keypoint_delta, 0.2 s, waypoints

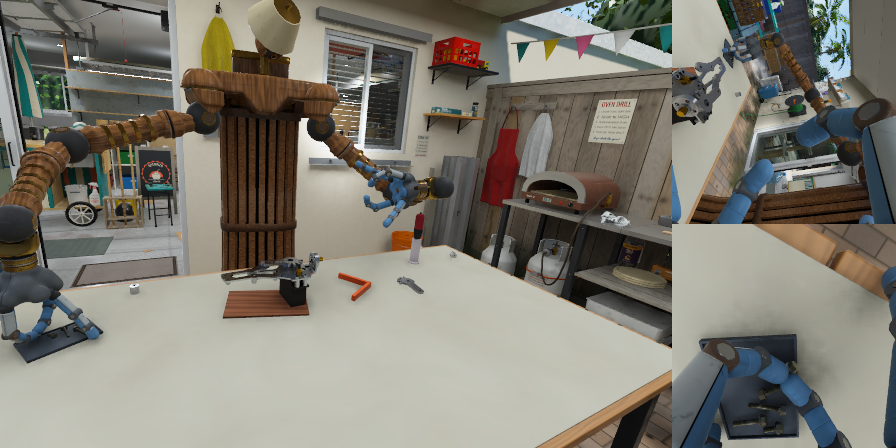R -683 527 689, 0 100 0, -13 0 99, 0, tips 0 -8 163, 125 0 172, 0 9 163, -127 0 172. L 113 187 1064, -96 6 -29, 10 -86 -50, 39, tips 0 30 163, 146 0 158, 0 -29 163, -144 0 159. Base. Camera 540, 2 27 96, 100 -7 0

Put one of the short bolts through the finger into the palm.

R500492500500500500500500500t500508493i493500503m500487490r505500502 L501500501500497497499505501t500500500i500500500m500500500r498500498 B500500500
